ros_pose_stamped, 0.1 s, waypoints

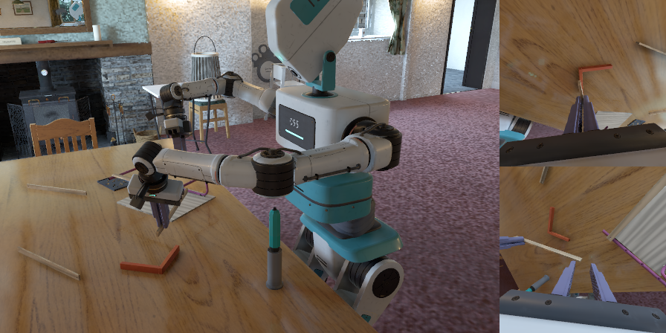R 393 -297 969, 1 39 -92, -46 -82 -35, 36. L 523 -51 924, -15 -45 -88, 85 -51 12, 5. Base. Camera 725 1025 1477, -37 -86 -35, -92 40 -2
right_pose: {position: {x: 0.3927, y: -0.2972, z: 0.9695}, orientation: {x: -0.952, y: 0.232, z: 0.042, w: 0.195}}
right_gripper: {position: 0.0363}
left_pose: {position: {x: 0.5234, y: -0.0514, z: 0.9241}, orientation: {x: 0.851, y: 0.465, z: -0.179, w: 0.167}}
left_gripper: {position: 0.0045}
base: {forward: 0.0000, left: 0.0000, turn_left: 0.000}

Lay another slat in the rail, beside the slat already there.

right_pose: {position: {x: 0.3767, y: -0.2719, z: 0.9764}, orientation: {x: -0.953, y: 0.190, z: 0.044, w: 0.232}}
right_gripper: {position: 0.0380}
left_pose: {position: {x: 0.5124, y: -0.0602, z: 0.9305}, orientation: {x: 0.879, y: 0.391, z: -0.197, w: 0.187}}
left_gripper: {position: 0.0000}
base: {forward: -0.0001, left: 0.0000, turn_left: 0.000}
